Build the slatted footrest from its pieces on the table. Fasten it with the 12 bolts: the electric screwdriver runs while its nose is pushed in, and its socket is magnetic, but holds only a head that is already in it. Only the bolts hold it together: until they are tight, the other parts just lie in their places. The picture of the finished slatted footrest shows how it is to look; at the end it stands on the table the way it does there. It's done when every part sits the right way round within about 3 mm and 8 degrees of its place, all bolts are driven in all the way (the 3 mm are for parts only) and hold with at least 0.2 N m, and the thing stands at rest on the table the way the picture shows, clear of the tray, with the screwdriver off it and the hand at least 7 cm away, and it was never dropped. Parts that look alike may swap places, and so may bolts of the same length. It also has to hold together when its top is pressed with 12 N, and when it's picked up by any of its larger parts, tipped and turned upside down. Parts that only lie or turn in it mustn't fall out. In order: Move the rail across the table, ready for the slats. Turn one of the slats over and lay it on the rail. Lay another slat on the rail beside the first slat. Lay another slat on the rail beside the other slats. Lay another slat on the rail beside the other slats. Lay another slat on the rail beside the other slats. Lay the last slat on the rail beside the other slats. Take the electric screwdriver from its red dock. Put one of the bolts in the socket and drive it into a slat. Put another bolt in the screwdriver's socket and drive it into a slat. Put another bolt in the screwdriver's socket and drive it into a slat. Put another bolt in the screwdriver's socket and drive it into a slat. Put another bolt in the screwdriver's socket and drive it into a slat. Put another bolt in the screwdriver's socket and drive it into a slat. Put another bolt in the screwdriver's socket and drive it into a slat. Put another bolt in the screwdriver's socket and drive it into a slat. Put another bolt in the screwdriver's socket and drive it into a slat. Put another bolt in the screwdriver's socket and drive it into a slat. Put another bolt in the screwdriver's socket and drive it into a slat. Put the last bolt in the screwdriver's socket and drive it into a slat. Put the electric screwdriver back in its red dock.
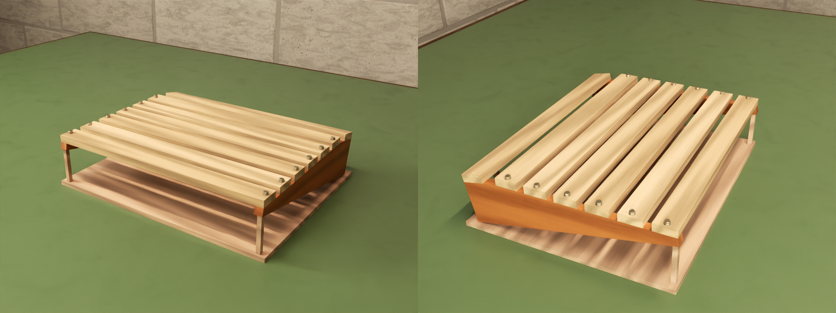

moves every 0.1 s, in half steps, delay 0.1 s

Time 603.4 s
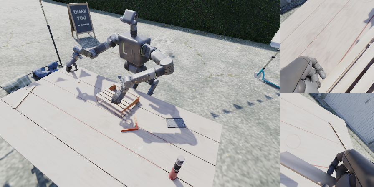C541 R348696546498600500419498441012t517528607i518565608m506545563r490543556l478542551e375686630 L464709464507595529583478551021t517479606i517428608m506456574r490460566l479461560e554632481

R582476467500470500500
R564480475500476500500
R544488482500484498500
R523490491500492498500
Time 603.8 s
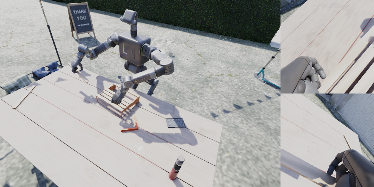C541 R363692540498600500432498427012t517528607i518565608m506545563r490543556l478542551e376686625 L464709464507595529583478551021t517479606i517428608m506456574r490460566l479461560e554632481

R511494499499496498500
hold
hold
hold
